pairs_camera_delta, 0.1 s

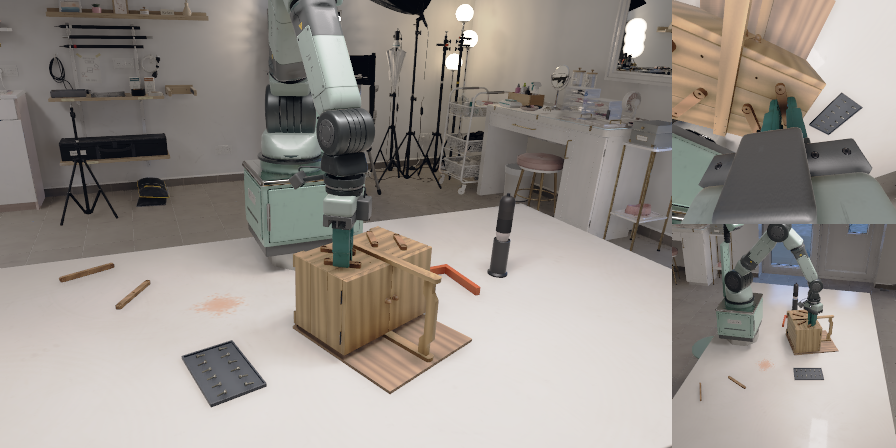R 12 60 896, -2 94 35, -24 34 -91, 12. Camera 549, 2 -94 -35

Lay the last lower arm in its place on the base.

position x=+0 y=+0 z=+0 rotation rx=+0.0 ry=+0.1 rz=-0.1 grip=+15
